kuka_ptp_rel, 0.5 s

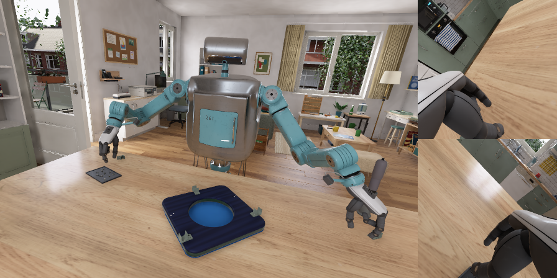R joints 14 52 2 117 47 -76 16, 480 -379 122, 0 1 -100, 100 8 0, 21, tips 15 21 124, 15 72 125, 6 43 74. L joints 29 35 9 88 3 -89 47, 506 565 83, 0 0 -100, -46 -89 0, 22, tips 15 -21 124, 15 -72 126, 6 -43 74. Torso joints 269. Base. Camera 1134 258 497, -91 -28 -30, -31 95 7

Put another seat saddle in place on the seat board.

L: PTP_REL {A1 5.05, A2 -0.23, A3 6.51, A4 -11.80, A5 -14.65, A6 -11.17, A7 21.64}
L: GRIP(21.8)
